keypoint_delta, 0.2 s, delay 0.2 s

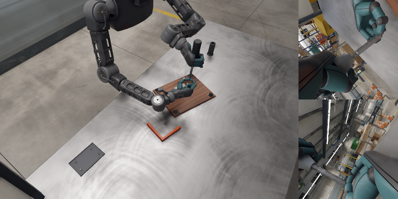R 221 778 809, 42 -24 88, 90 -2 -44, 0, tips 18 39 106, 19 51 108, 7 45 62, -10 43 56. L 279 657 799, 98 22 0, 8 -33 94, 0, tips 37 -65 102, 20 -35 72, 5 -34 71, -9 -30 68. Base. Camera 962, 0 76 65, 100 0 0

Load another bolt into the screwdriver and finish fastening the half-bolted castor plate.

R501503500t501503498i501497498m500500502r500500501 L500499500500501499500501499t497494496i502492483m500490482r499488481
